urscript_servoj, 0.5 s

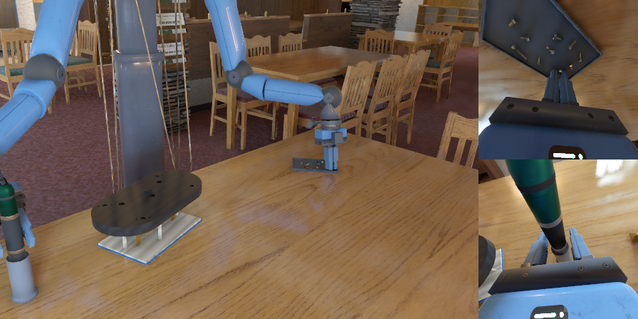R joints 33 31 45 65 -48 96, 702 -436 117, 85 26 -47, 29 -96 0, 44. L joints 42 9 80 9 -81 -45, 433 490 18, 22 -2 -98, 4 100 -1, 7. Torso joints 724. Base. Camera 1478 -372 573, -83 41 -38, 43 90 3
servoj([0.5706, 0.5363, 0.7881, 1.1412, -0.8369, 1.6730]) # right
rq_move(136) # right
servoj([0.7371, 0.1568, 1.4044, 0.1509, -1.4114, -0.7909]) # left
rq_move(236) # left
set_torso([0.724])
set_base([0.000, 0.000, 0.0000])

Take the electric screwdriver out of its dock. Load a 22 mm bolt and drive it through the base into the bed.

servoj([0.5732, 0.5349, 0.7922, 1.1401, -0.8436, 1.6754]) # right
rq_move(254) # right
servoj([0.7370, 0.1547, 1.4065, 0.1508, -1.4114, -0.7908]) # left
rq_move(255) # left
set_base([0.000, 0.000, 0.0001])
